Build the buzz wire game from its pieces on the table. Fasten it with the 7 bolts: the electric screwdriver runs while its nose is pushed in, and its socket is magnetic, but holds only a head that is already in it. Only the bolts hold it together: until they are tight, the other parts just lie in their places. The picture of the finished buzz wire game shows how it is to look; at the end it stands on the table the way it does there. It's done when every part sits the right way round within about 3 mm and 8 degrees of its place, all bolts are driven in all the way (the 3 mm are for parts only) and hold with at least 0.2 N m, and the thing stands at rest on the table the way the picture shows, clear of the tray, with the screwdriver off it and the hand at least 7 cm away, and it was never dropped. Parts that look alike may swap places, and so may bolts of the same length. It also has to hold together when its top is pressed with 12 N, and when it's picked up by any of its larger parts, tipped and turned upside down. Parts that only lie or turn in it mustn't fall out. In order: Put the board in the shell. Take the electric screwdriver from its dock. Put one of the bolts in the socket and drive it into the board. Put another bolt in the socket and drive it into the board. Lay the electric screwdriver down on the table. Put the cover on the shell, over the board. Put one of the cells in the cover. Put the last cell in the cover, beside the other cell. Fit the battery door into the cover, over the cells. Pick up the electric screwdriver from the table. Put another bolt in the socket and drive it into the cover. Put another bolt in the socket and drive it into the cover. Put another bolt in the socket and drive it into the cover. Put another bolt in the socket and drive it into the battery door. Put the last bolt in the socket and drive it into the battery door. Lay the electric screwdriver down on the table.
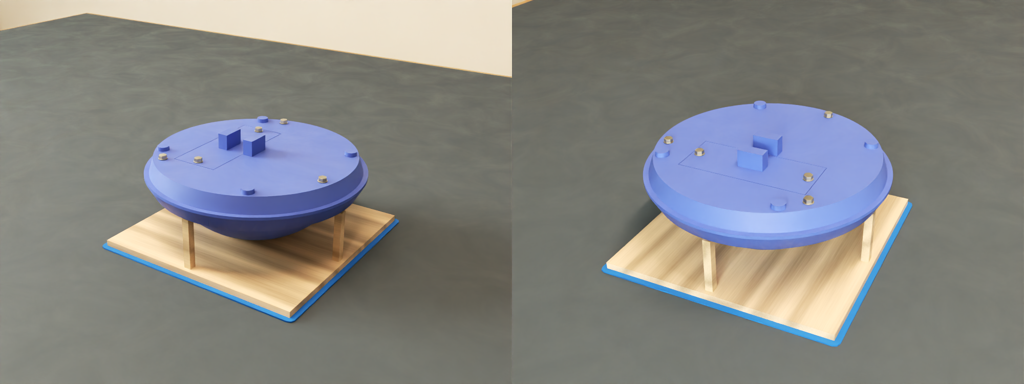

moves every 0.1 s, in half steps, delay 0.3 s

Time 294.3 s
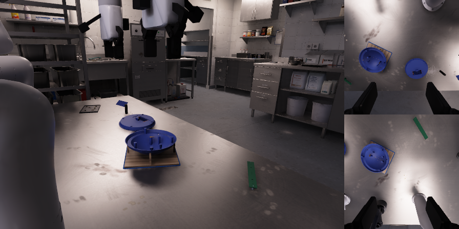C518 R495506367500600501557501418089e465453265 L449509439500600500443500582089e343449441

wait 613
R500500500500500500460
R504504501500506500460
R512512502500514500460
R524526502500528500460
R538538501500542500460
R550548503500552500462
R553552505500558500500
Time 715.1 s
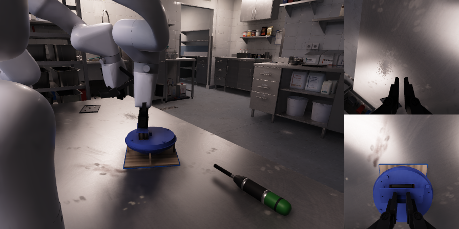C518 R477559407492600495487504599017e460449318 L443551473506594533462533413010e354451406

L456518559493440502500
L454520558493440502500
L453520557493440502500
L455518557493440499500
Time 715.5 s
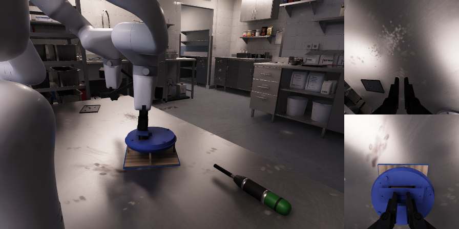C518 R477561407492600496486503599017e460449319 L433555486489596527504528404010e364449411

L456518559493438499500
L454520558491440498500
L453518560493440496500
L453516562493440496500
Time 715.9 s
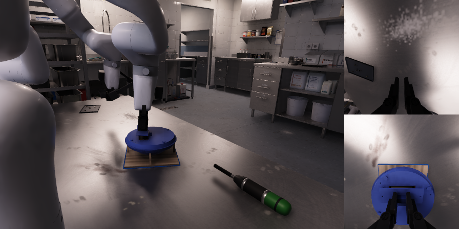C518 R477561407492600496486503599017e460449319 L423559499479597514548522415010e370446423

L457516561493442496500
L453518560494438495500
L455518557495440493500
L456516559497440495500
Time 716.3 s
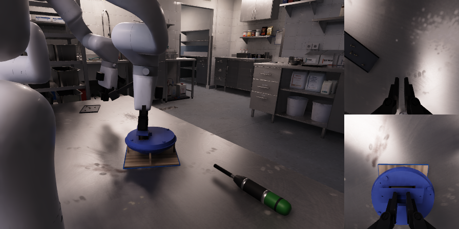C518 R477561407492600496486503599017e460449319 L413563512479598498581516444010e371446439

L454518558497440495500
L458516556496442492500e476514548
L453516557498440490500
L458516556499442492500
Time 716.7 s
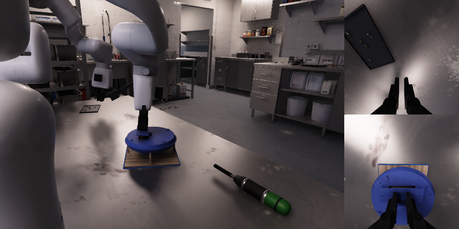C518 R477561407492600496486503599017e460449319 L402567526489598485599510492010e368450456

L460516558501442493500
L459520552501448493500
L470520542502460494500
L481522526501472496500
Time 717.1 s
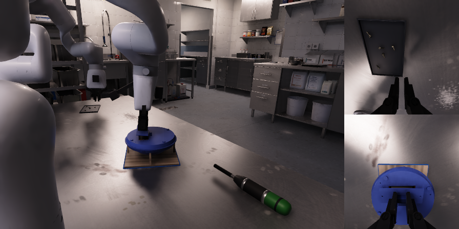C518 R477561407492600496486503599017e460449319 L393571537501598481595505531010e364452463

L491524514501486498500
L499520504
hold
hold
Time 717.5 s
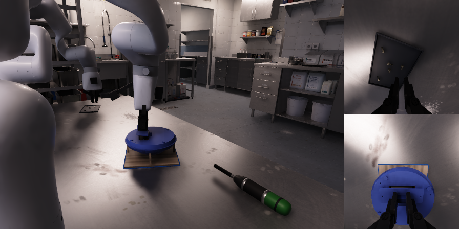C518 R477561407492600496486503599017e460449319 L387575545510598483583501556010e360455469

hold
hold
hold
hold
hold
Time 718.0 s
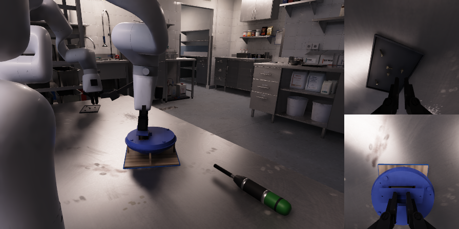C518 R477561407492600496486503599017e460449319 L387577545510598484583501556010e360456471

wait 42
R500504500498498499500
R500512500498496499500
R501518498498496499500
R503514500
R502510501
R500508500
